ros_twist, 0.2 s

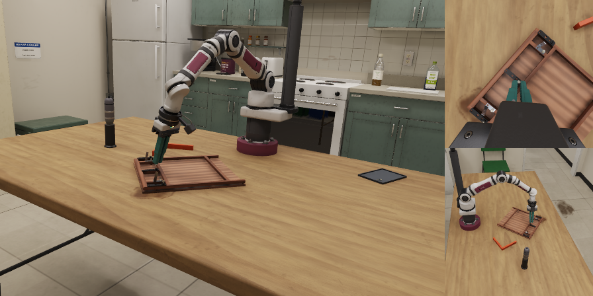R 504 -94 58, -2 -32 -95, -100 5 0, 6. Camera 1334 661 406, -82 -51 -26, -54 84 5

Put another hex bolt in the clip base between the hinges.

twist: {linear: {x: 0.000, y: 0.000, z: -0.010}, angular: {x: 0.00, y: 0.00, z: 0.00}}
gripper: {position: 0.000}
